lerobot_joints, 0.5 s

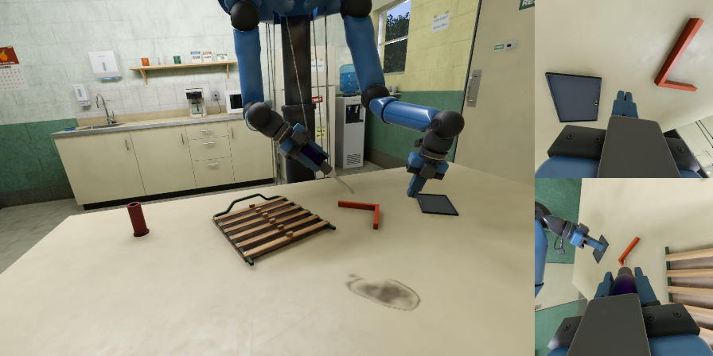R joints -7 5 95 47 -83 -18, 496 -3 194, 14 75 -65, 50 -62 -61, 38. L joints 14 19 66 8 -100 -31, 483 288 68, -22 -19 -96, -27 -93 24, 2. Torso joints 774. Base. Camera 1224 -130 412, -94 -4 -33, -2 100 -8
{"right_j1.pos": -6.7, "right_j2.pos": 4.6, "right_j3.pos": 95.4, "right_j4.pos": 47.1, "right_j5.pos": -83.2, "right_j6.pos": -18.3, "right_grip.pos": 41, "left_j1.pos": 14.2, "left_j2.pos": 19.0, "left_j3.pos": 65.9, "left_j4.pos": 7.6, "left_j5.pos": -100.2, "left_j6.pos": -31.4, "left_grip.pos": 2, "t1.pos": 774.4, "forward.pos": 0.0, "left.pos": 0.0, "turn_left.pos": 0.0}

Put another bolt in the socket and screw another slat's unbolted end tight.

{"right_j1.pos": -6.6, "right_j2.pos": 4.6, "right_j3.pos": 95.6, "right_j4.pos": 47.1, "right_j5.pos": -83.3, "right_j6.pos": -18.3, "right_grip.pos": 31, "left_j1.pos": 13.1, "left_j2.pos": 19.5, "left_j3.pos": 65.0, "left_j4.pos": 13.4, "left_j5.pos": -102.1, "left_j6.pos": -8.9, "left_grip.pos": 0, "t1.pos": 774.5, "forward.pos": 0.0, "left.pos": 0.0, "turn_left.pos": 0.0}
